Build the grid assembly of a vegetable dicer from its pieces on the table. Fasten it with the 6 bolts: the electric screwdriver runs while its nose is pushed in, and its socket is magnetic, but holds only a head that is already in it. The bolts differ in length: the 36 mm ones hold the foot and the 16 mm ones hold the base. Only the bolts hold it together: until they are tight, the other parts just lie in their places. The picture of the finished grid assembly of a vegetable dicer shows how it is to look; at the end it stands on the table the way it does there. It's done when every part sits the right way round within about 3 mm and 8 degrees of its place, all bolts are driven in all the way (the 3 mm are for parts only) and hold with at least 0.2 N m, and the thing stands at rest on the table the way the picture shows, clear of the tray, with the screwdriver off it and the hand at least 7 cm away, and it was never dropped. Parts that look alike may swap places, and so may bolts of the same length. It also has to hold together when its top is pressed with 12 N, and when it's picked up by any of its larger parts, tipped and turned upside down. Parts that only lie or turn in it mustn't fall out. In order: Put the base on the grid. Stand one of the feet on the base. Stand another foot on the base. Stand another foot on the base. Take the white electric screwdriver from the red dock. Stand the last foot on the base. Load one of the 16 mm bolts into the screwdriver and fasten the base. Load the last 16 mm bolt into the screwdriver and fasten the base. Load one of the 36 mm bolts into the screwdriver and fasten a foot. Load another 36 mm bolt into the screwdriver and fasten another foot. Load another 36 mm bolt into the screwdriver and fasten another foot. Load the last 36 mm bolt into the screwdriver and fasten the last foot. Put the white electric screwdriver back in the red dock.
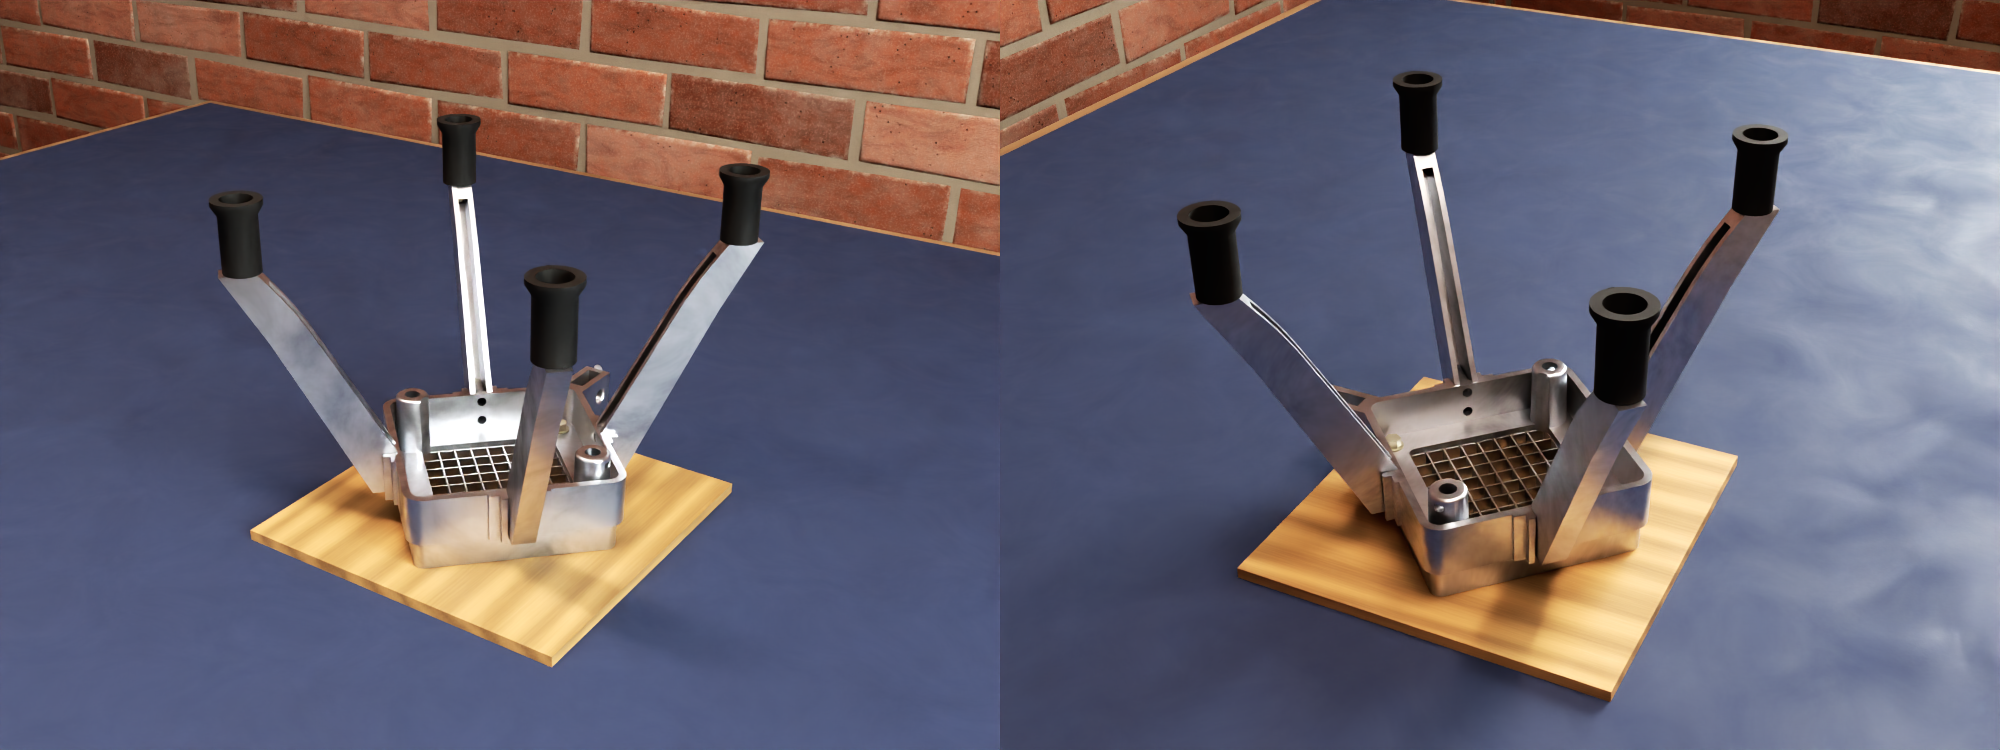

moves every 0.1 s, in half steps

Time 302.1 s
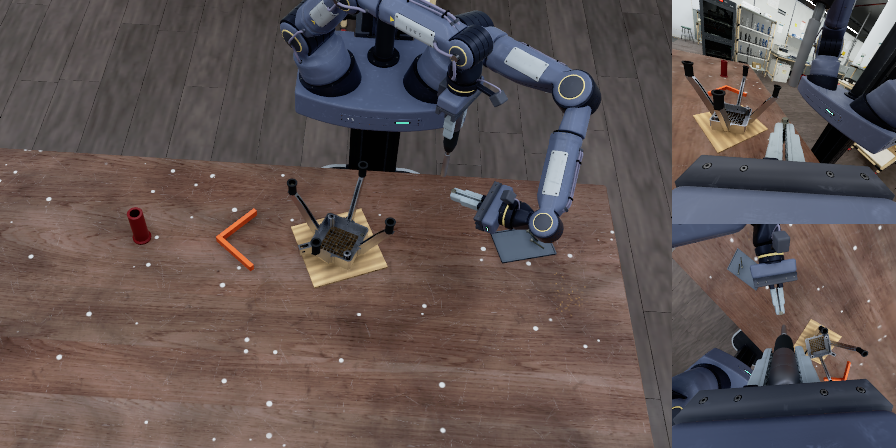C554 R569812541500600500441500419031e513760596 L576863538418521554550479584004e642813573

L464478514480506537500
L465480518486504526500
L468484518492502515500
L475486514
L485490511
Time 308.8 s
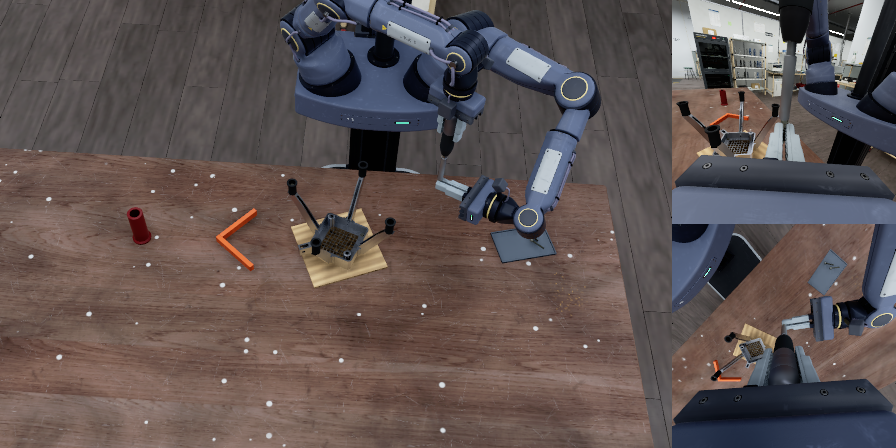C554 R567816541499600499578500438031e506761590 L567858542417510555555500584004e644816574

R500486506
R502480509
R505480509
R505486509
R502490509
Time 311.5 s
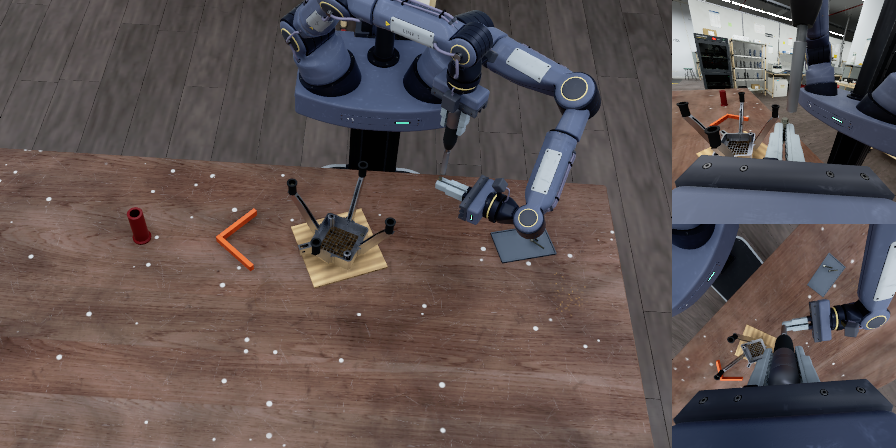C554 R568813543499600500578501438031e507761591 L567858542417509555555500584004e644816574

R489514494
R492512497
R496508501500502500500
R497506503500510500500
R497504503500520500500
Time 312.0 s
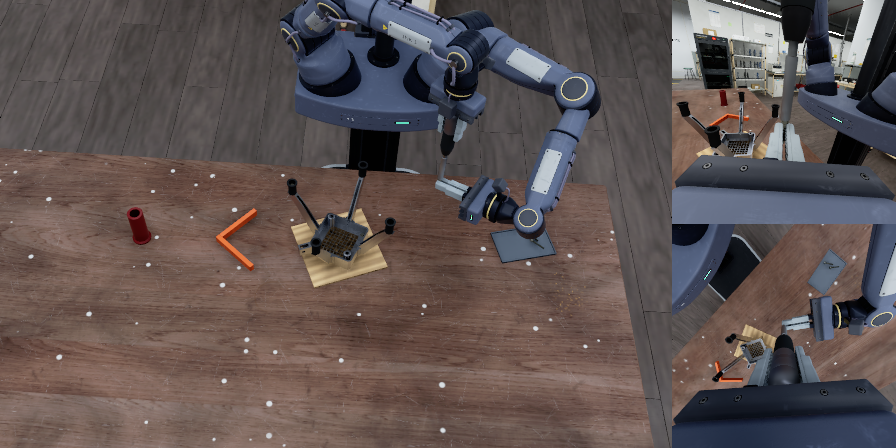C554 R567816542499600500577500437031e506761590 L567858542417509555555500584004e644816574

R497502503499540501500
R497502503499562501500
R497502503499580501500
R497502503500590500500
R497500503500590500500e519496515
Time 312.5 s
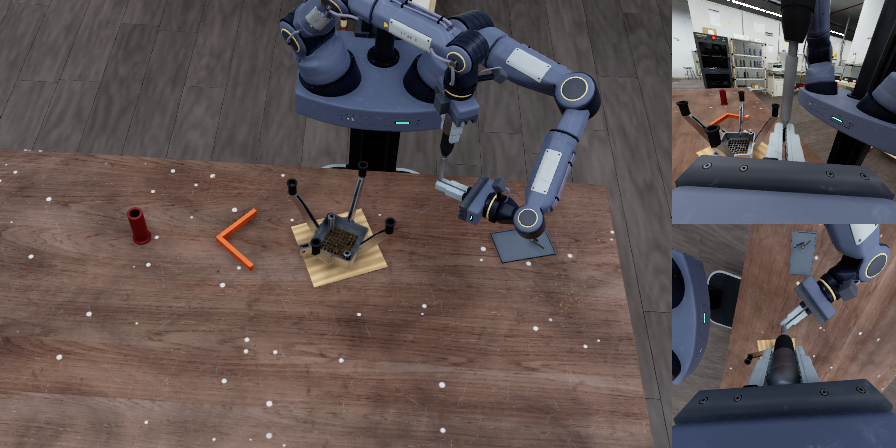C554 R567816542499600500528500404031e508760593 L567859542417510555555500584004e643816574

R497502503499590501500
R498500504499594501500
R498500504500588500500
R497498503500576500500
R497498503500558500500
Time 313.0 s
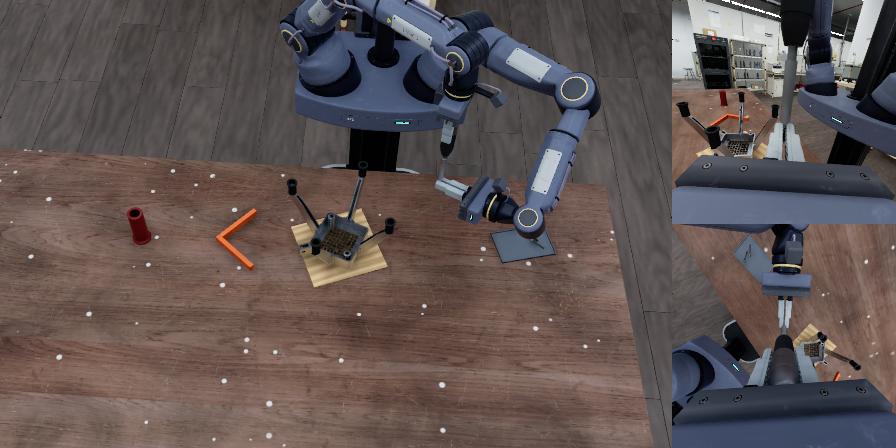C554 R567817542499600500452499412031e511759597 L567858542417509555555500584004e644816574

R498498504500532500500
hold
hold
R497498503
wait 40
L500498503500500500514
L500498503500500500511
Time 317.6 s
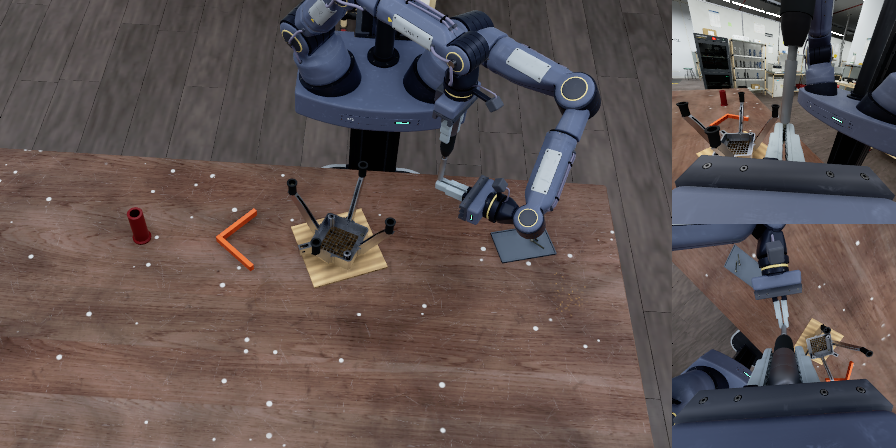C554 R568817542499600500440499420031e512759597 L567858542417509555555500584004e644816574

hold
hold
hold
hold
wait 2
L503498497
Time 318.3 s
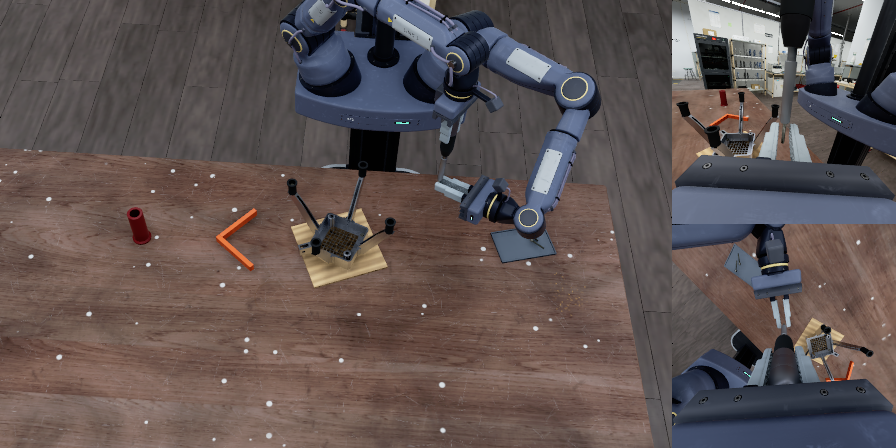C554 R568817542499600500440500420031e512759597 L567858542417509555555500584015e644816574

L516498491
L531500483502500496500
L546502477505498490500
R492496500 L551504475512496481500
R476494492 L549508482520494468500
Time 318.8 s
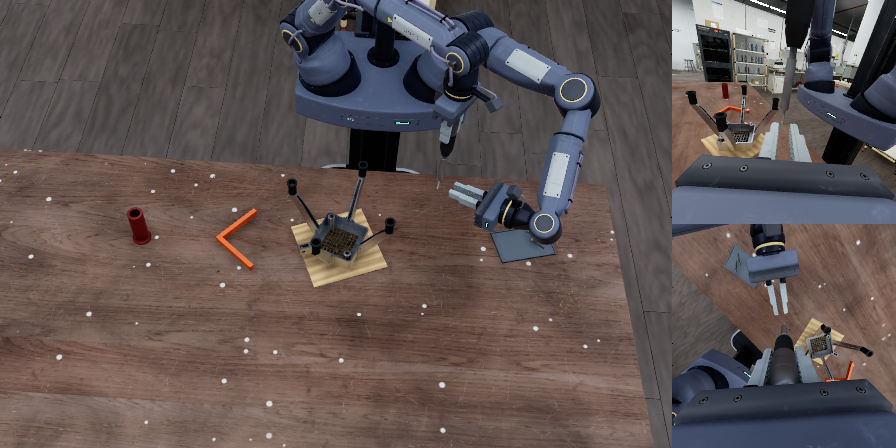C554 R567817542499600500440500420031e512759597 L575859538417512554554495584015e643816574

R457490482 L540510491525494459500
R436486472 L537510496526490454500
R420482462 L537510499526488454500
R407478455 L537512499525486456500
R403478453 L537514499525484456500
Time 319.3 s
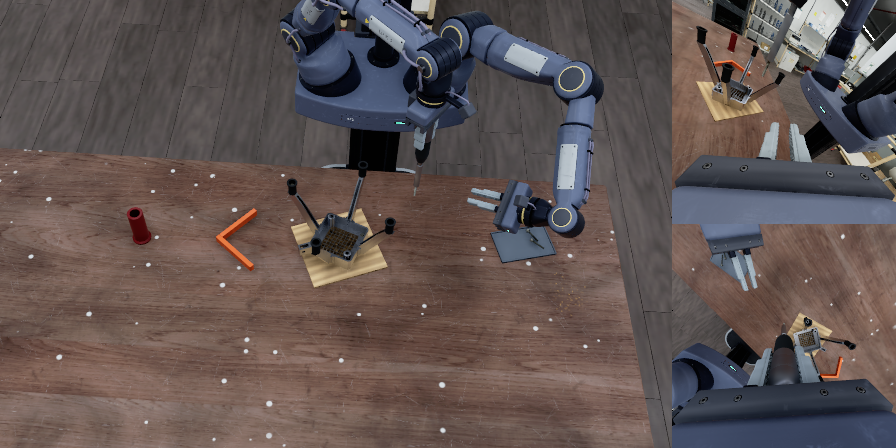C554 R550814533499600500440500420031e502757595 L587862535421533551535455582015e641807574

R402478452 L538514500525482456500
R402478452 L541514500525480456500
R402480452 L540514502523480457500
R399482451 L540516502522478459500
R399486451 L538518503522474459500
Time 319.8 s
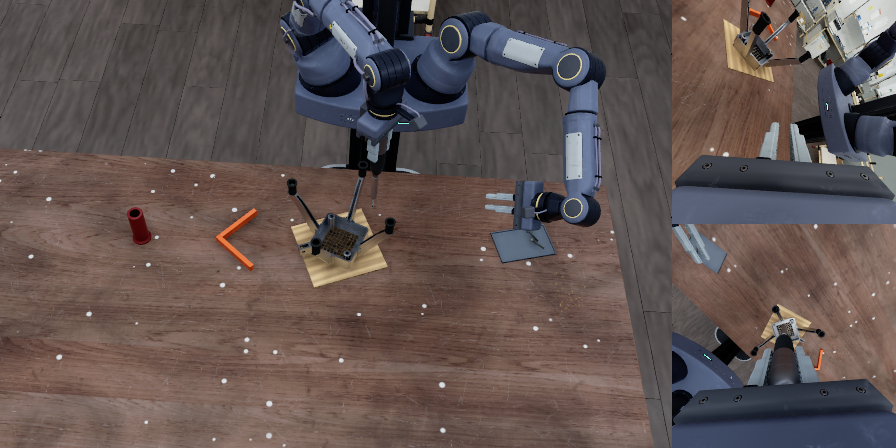C554 R527810521499600500440500420031e492759591 L597866535428550547502432574015e640798576

R399492451 L541518503520472460500
R402500452 L539518505519472461500
R403510453 L541518503519470458500
R417524459 L538518503517470460500
R436534472 L539520505516468461500
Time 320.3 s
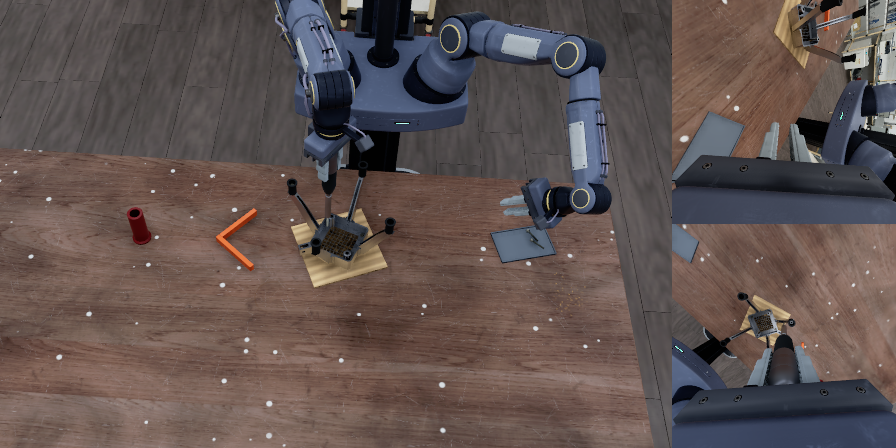C554 R502810508499600500440500420031e484765583 L608871535438567540458428555015e638790578

R462538486 L541522506514466462500
R486534497 L538522506513464464500
R496526501 L539522505513462464500
R498516504 L539524505512462465500
R498508504 L537526505510462466500
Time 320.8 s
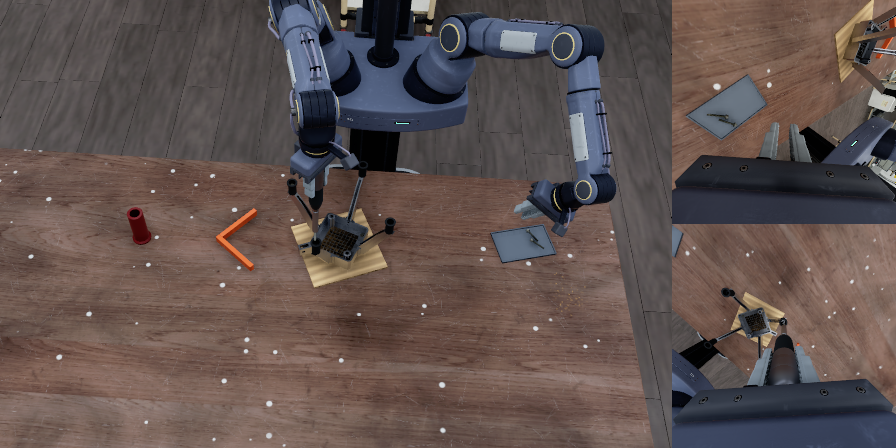C554 R495820505499600500440500420031e482766582 L618877536451581532422443526015e635784580

R500504503 L535526506507460466500
L537526505506458468500
L535526506504458469500
L532528506503456470500
L531528504503456470500
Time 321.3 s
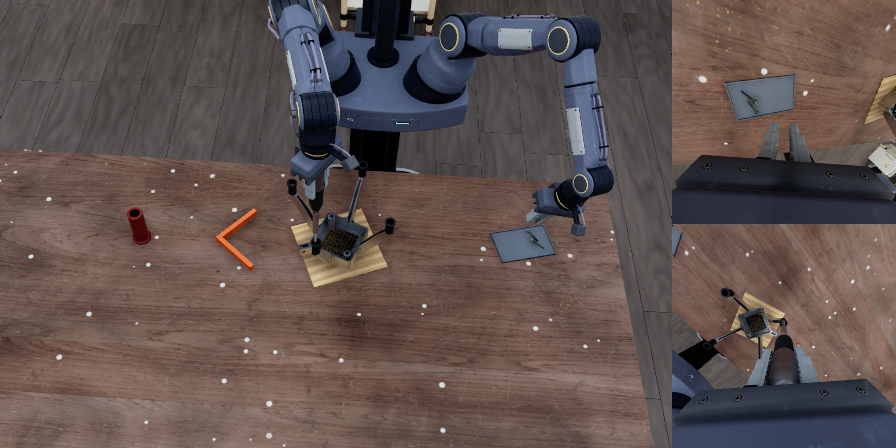C554 R495821505499600500440500420031e482767582 L628885536467592522406468490015e632780581

L531530504501454472500
L528532504498454472500
L525532504496454474500
L524532503494454476500
L521534502494454476500
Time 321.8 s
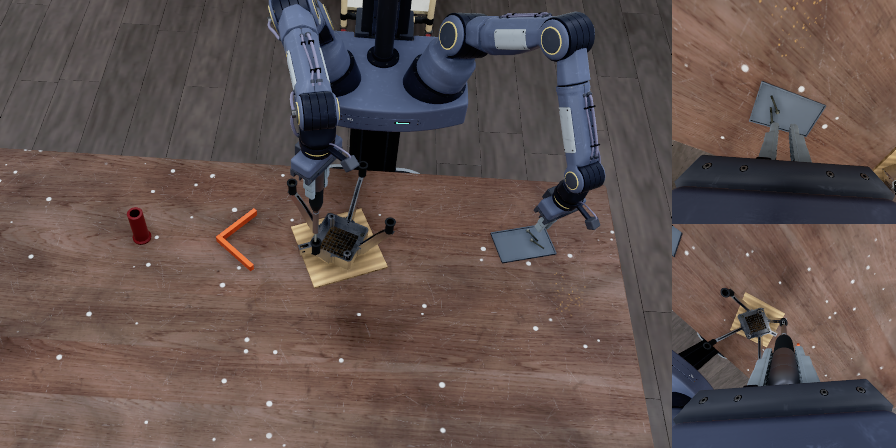C554 R495821505499600500440500420031e482767582 L637895537485599509416492447015e628777580

L518540502493454477500
L515546502492458480500
L514548503492466485500
L507548502495480491500
L501542501
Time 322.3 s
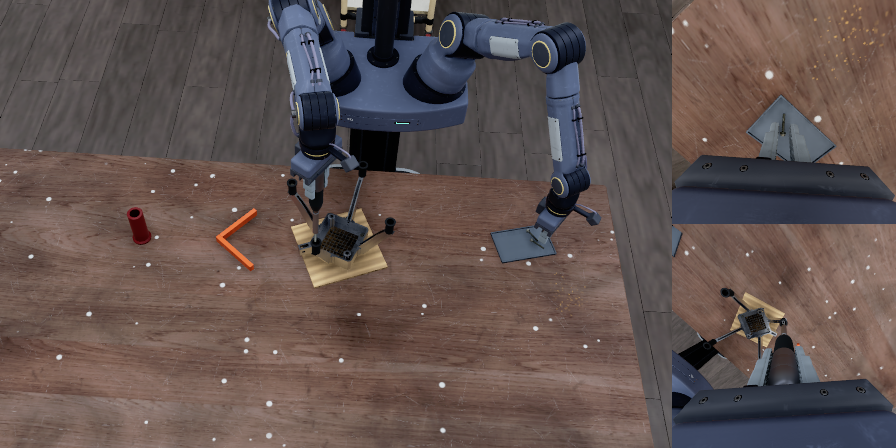C554 R495821505499600500440500420031e482767582 L640907537499600501437500422015e623782574

L500528503499498499500
L500516503
L501510501
hold
L499500501
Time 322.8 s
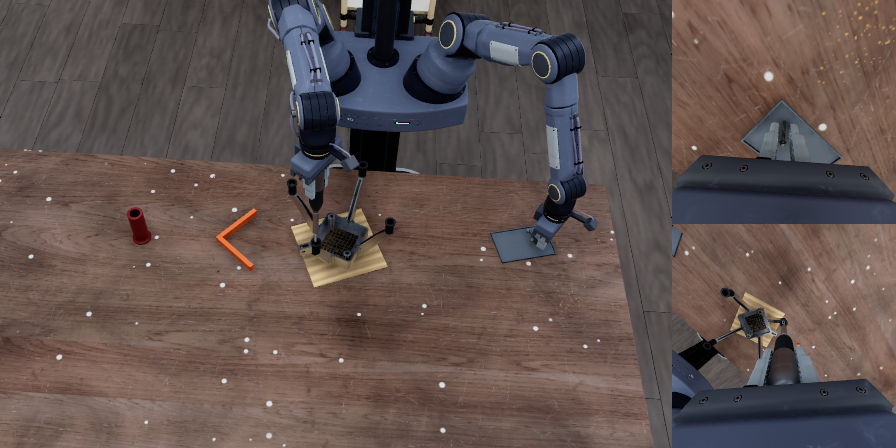C554 R495821505499600500440500420031e482766582 L641912537500600500438500422015e624785572

hold
hold
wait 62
R498498504 L499500501
R500504503
R500508503 L501502501
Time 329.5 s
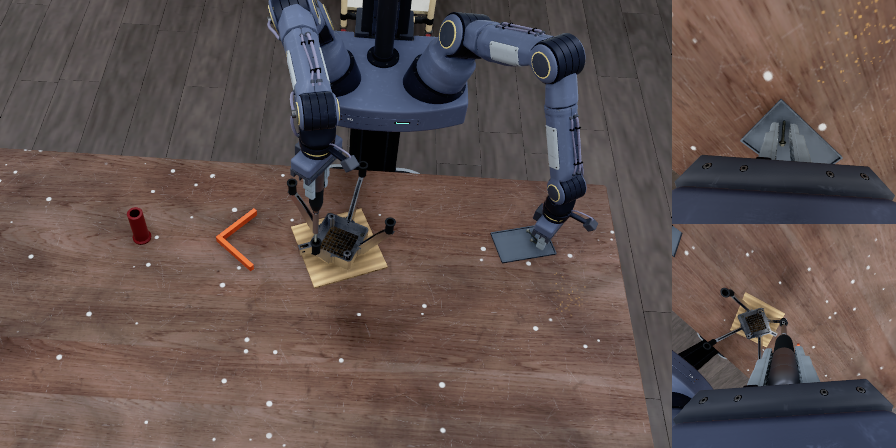C554 R495821505499600500440500420031e482766582 L641913537499600500438500422015e624786571

R500510503 L501502501
R498508504 L499502501
R498506504
R498506504 L499502501
R498506504
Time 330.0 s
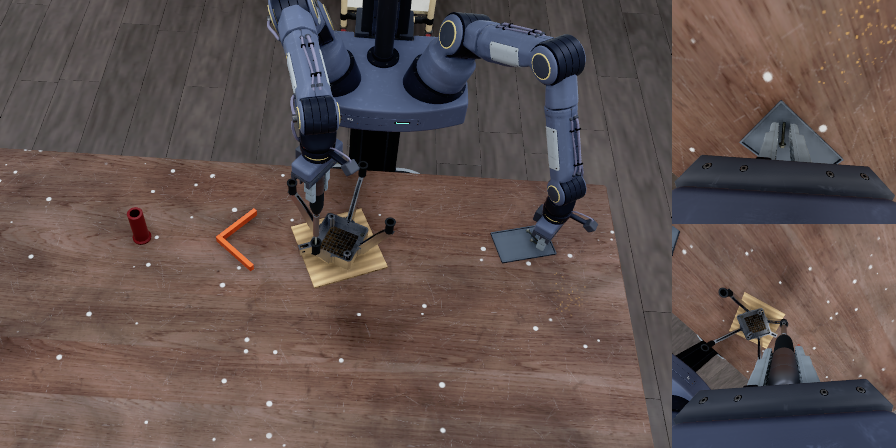C554 R496824505499600500440500420031e481766582 L641914537500600500438500422015e624786571

R499504501 L500502503
R499502501 L499502501
R498502504 L497502503
R498502504 L497502503
R498502504
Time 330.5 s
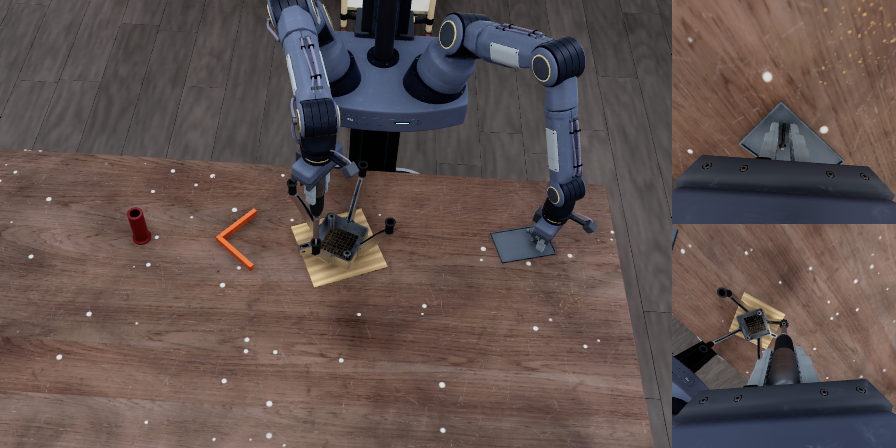C554 R496826505499600500440500420031e481766582 L641915537500600500438500422015e624787571

R498506504 L499502501
R498508504
R498508504 L499502501
R498508504
R497508506 L500502503
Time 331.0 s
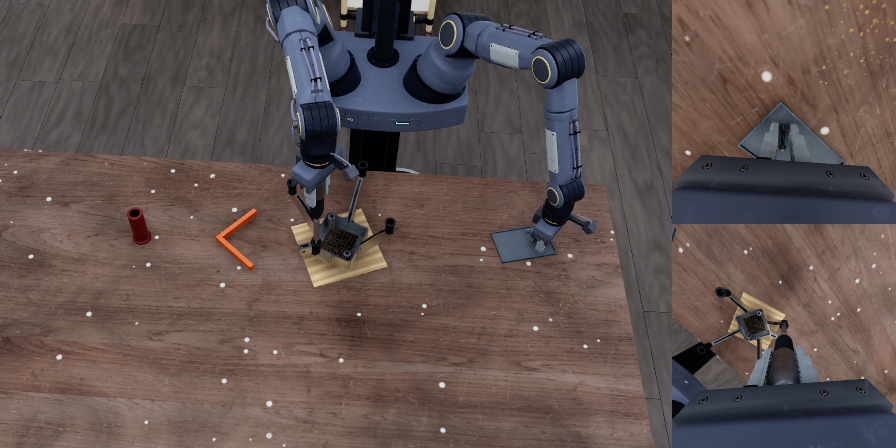C554 R496828505499600500440500420031e481766582 L641915537499600500438500422015e624788570

R497508503 L501502501
R497508503 L499502501
R498508504 L499500501
R498508504 L499500501
R499506501
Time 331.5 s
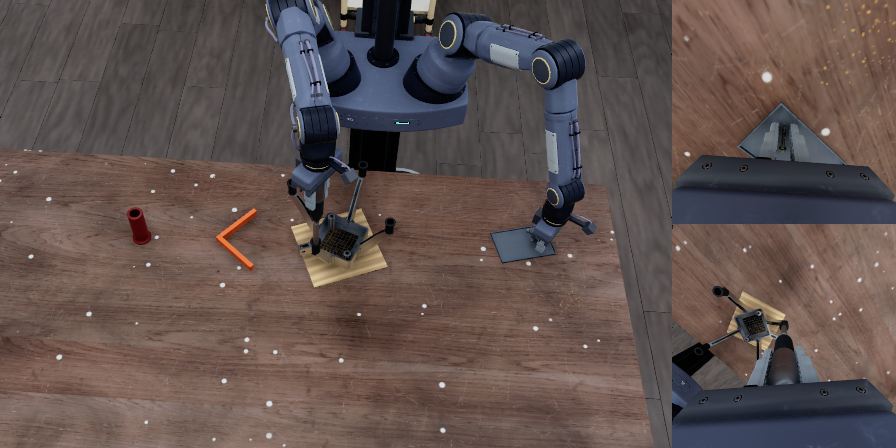C554 R495831506499600500440500420031e480766582 L641916537500600500438500422015e625788570

R499504501
R500494503 L499498501
hold
hold
hold
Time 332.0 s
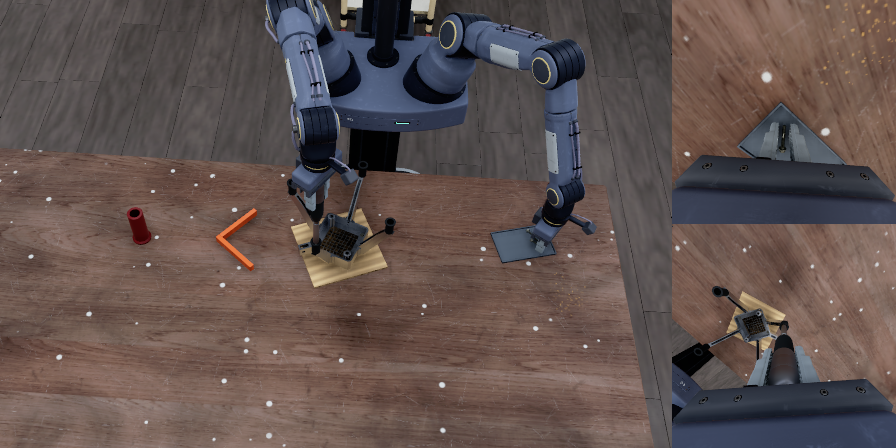C554 R496832506499600500440500420031e480766582 L641916537500600500438500422015e625788570

hold
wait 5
R499498501
R499500501
R499502501
R499504501
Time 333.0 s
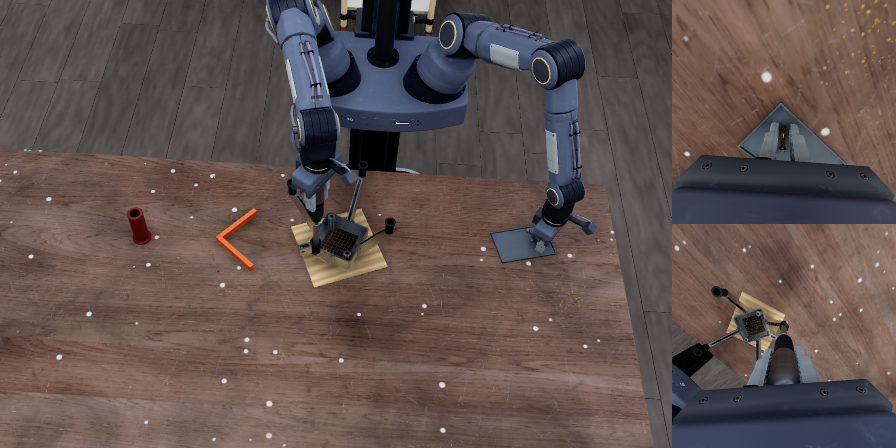C554 R496832505499600500440500420031e480767582 L641916537500600500438500422015e625788570

hold
R498500504
R498500504
hold
R499496501
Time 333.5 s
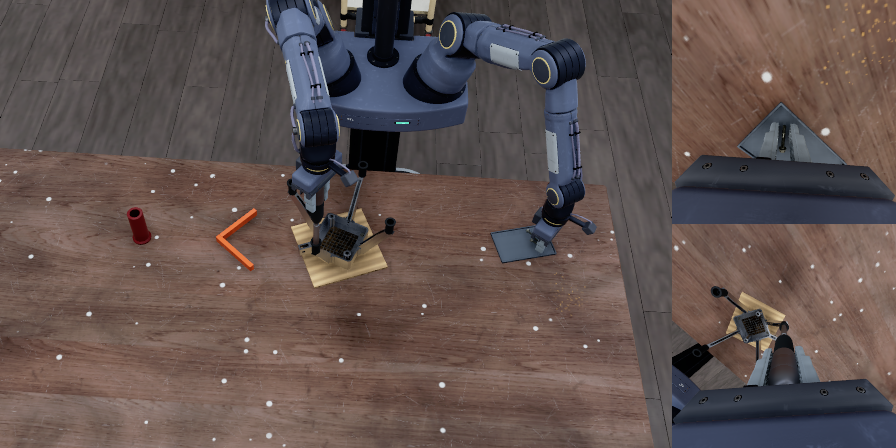C554 R496833505499600500440500420031e480767582 L641916537499600500438500422015e625788570

hold
hold
hold
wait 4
R498498504
hold
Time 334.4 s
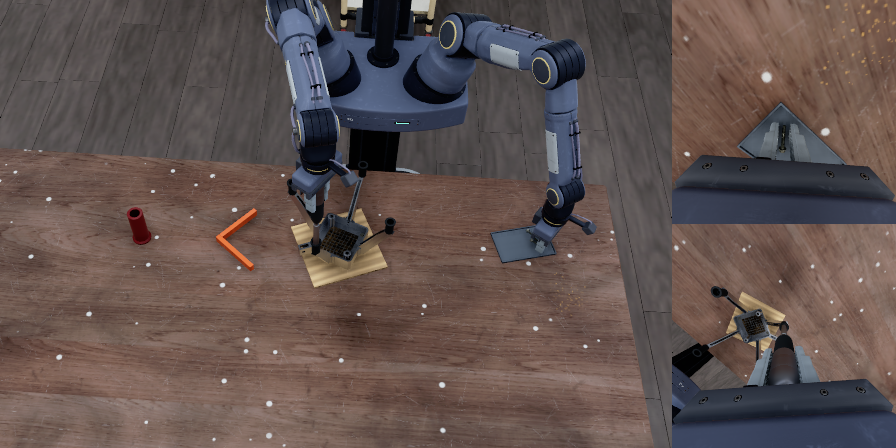C554 R496833505499600500440500420031e480767582 L641916537500600500438500422015e625788570

hold
R497498506
R498498507
hold
R500498503501500499500
R499500499
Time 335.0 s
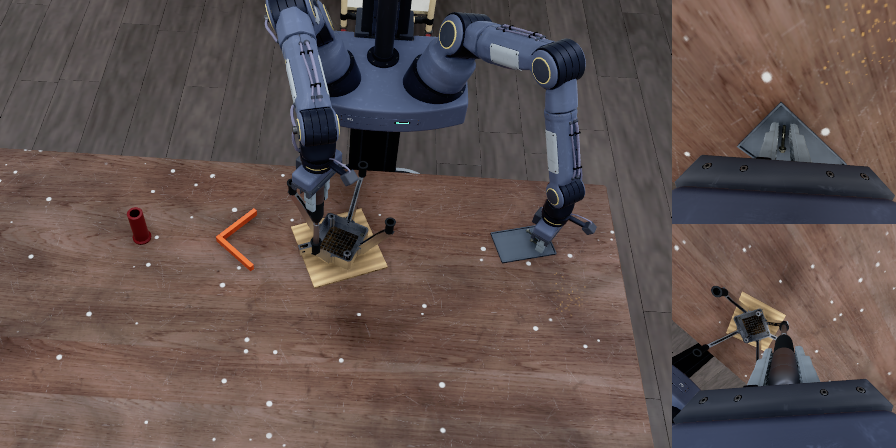C554 R496833506499600500440499420031e480766582 L641916537499600500438500422015e625788570

R499500499
hold
hold
hold
R498500504
hold
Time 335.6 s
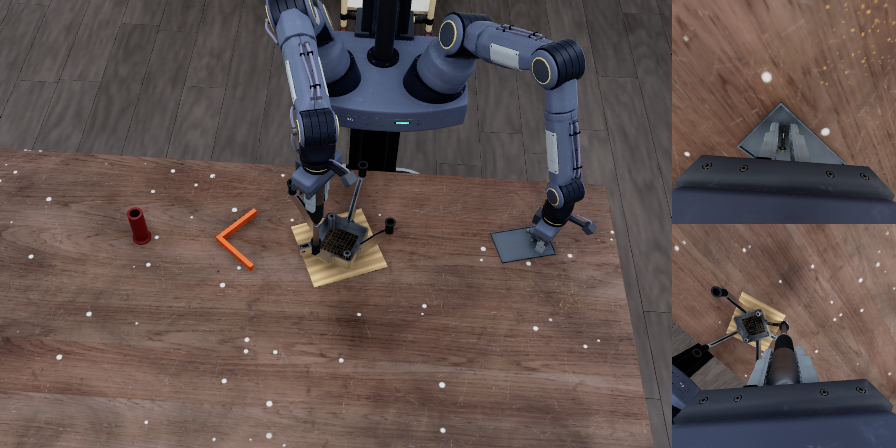C554 R495833505499600500440500420031e480767581 L641916537499600500438500422015e625788570

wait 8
R500504503
R500506503 L499500501500500500485
R500510503
R500512503
L499500501
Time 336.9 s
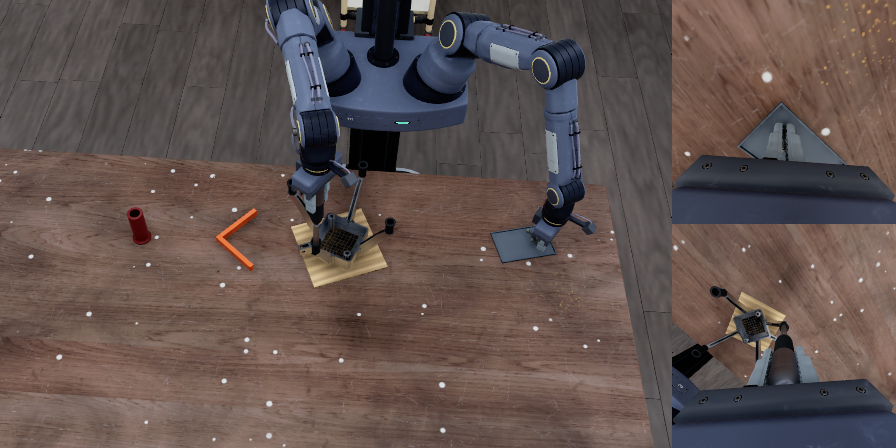C554 R496834505499600500440500420031e480767581 L641916537500600500438500422004e625788570

hold
R498508504
hold
hold
R499508501
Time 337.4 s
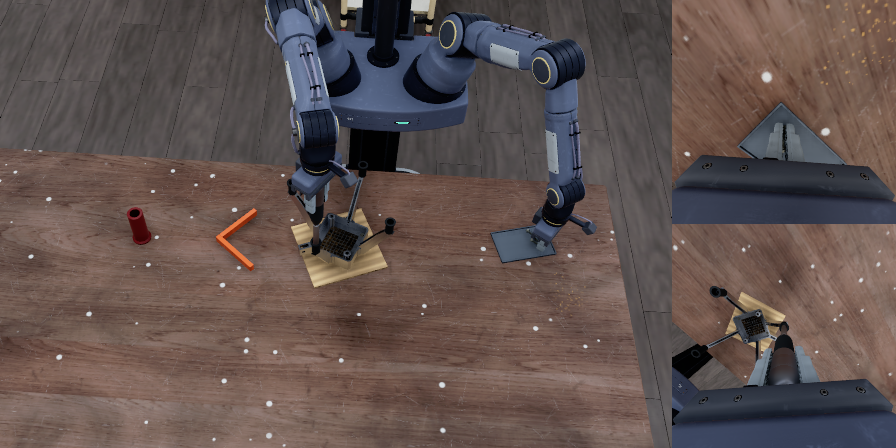C554 R495834505499600500440500420031e480767582 L641916537499600500438500422004e625788570

hold
hold
R498508504
hold
R500508503
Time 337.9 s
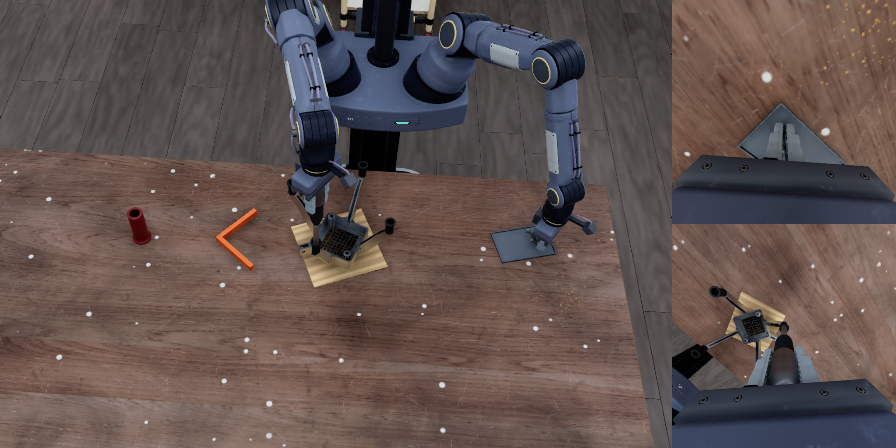C554 R495834505500600500440500420031e480767581 L641916537499600500438500422004e625788570

hold
R500508503
hold
R500508503
R500508503
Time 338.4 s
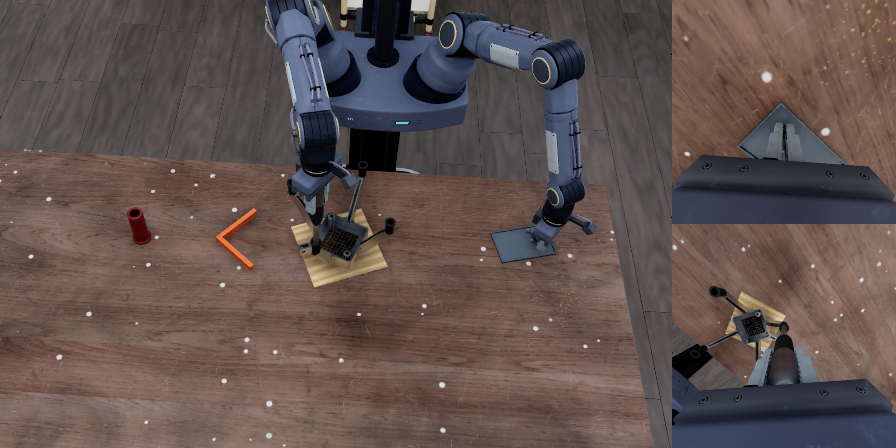C554 R495834505499600500440500420031e480767581 L641916537499600500438500422004e625788570

hold
R498508504
hold
R500508503
R499508501
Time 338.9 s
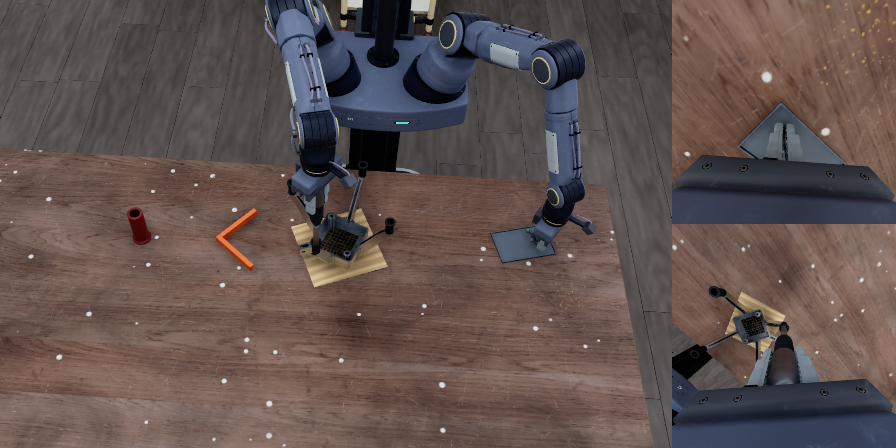C554 R495835505499600500440500420031e480767581 L641916537499600500438500422004e625788570

hold
R498508504
hold
hold
hold
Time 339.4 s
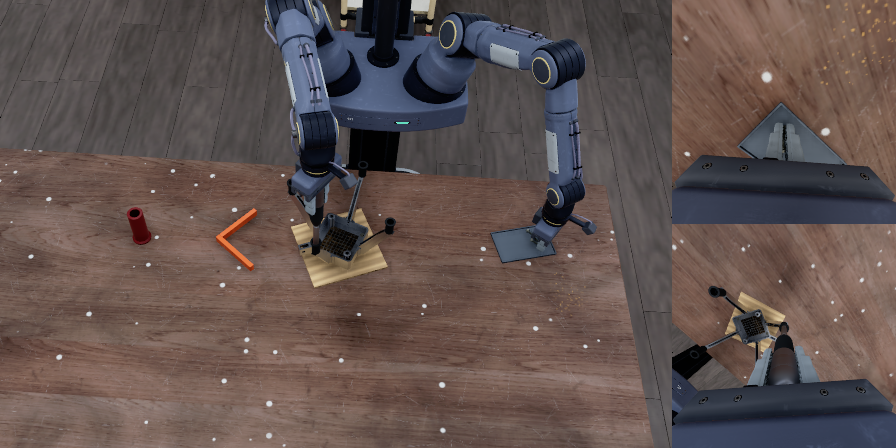C554 R495835505499600500440500420031e480767581 L641916537499600500438500422004e625788570

hold
hold
hold
hold
hold
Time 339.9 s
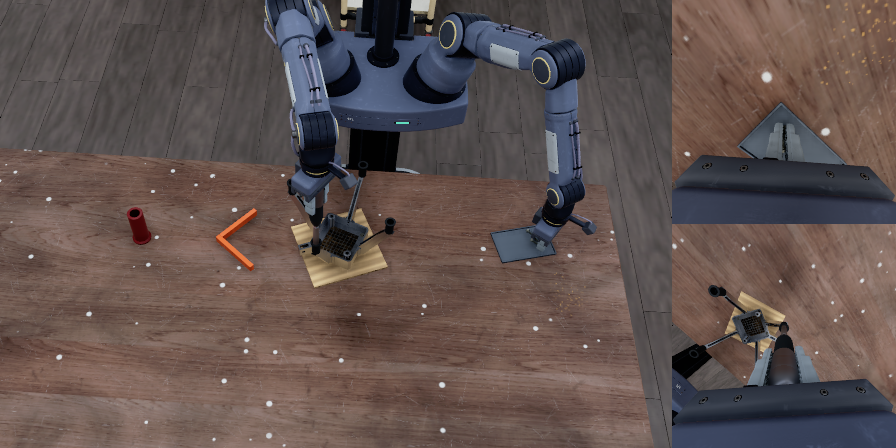C554 R495835505500600500441500420031e480767581 L641916537499600500438500422004e625788570

R500506503
hold
hold
hold
hold
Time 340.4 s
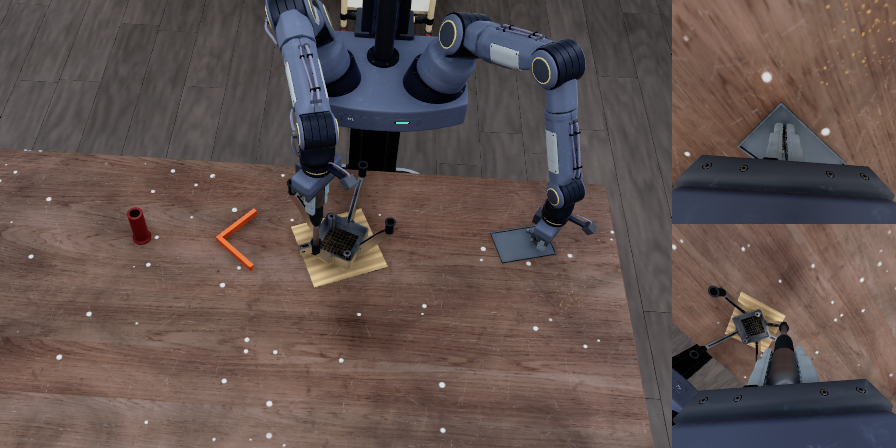C554 R495835505499600500440500420031e480767581 L641916537499600500438500422004e625788570

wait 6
R500504503 L499498501
R500492503 L499484501
R500478503 L499466501
R501462504 L491444502501496507500
R504444507 L481430503502492517500
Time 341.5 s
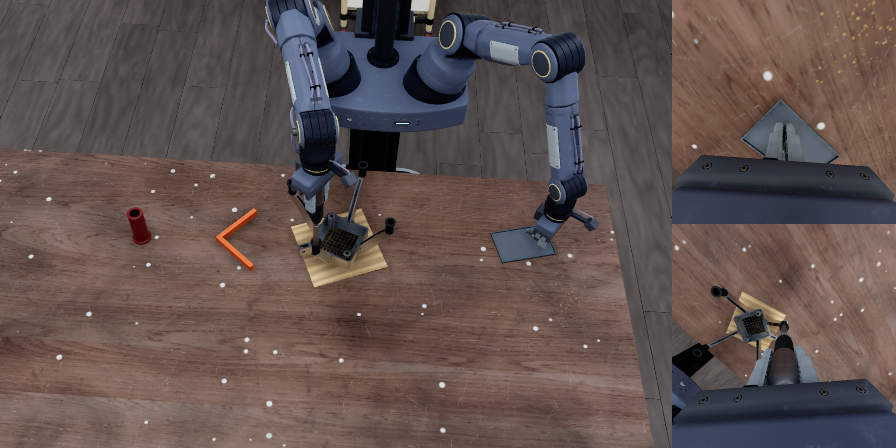C554 R495833505499600501440500420031e480767582 L641912537499600500438500421004e624784573

R514432512 L467426506503488530500
R529424517 L453428505504484540500
R551424526 L442432504506480546500
R568428536 L432436505508480550500
R580436543 L423440505510482550500
